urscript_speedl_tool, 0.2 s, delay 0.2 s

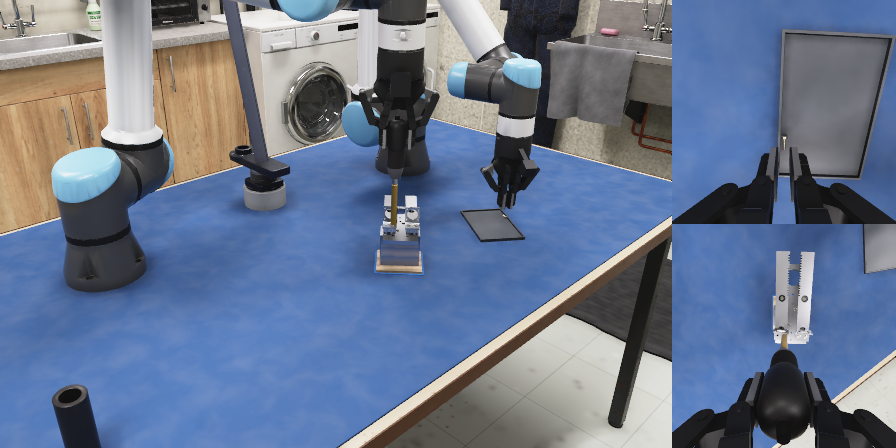R 101 318 1002, -1 100 5, 100 1 -6, 35. L 373 540 1239, 0 100 0, -99 -1 -15, 10. Camera 592, -1 44 90, 100 1 0

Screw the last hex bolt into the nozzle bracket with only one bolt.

speedl(in_tool([0.000, 0.000, 0.000, 0.00, 0.00, 0.00]), a=5) # right
rq_move(255) # right
speedl(in_tool([0.000, 0.000, 0.000, 0.00, 0.00, 0.00]), a=5) # left
rq_move(225) # left
